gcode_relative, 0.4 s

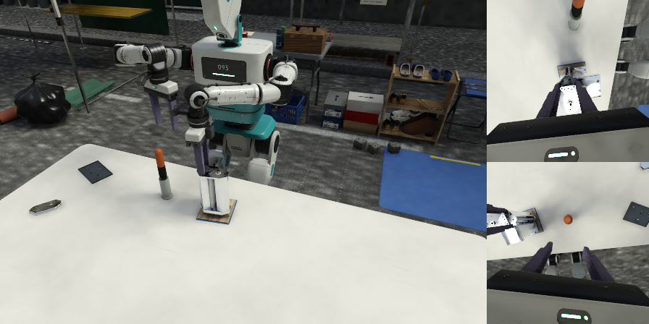R 483 -87 301, 0 0 -100, -27 -96 0, 78. L 579 103 217, 1 0 -100, -99 -13 -1, 39. Base. Camera 1390 574 887, -76 -30 -58, -36 93 -2

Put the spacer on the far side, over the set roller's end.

T2 G91 G1 X0.0 Y0.0 Z0.0 A0.0 B-0.2 C0.0 S53.9
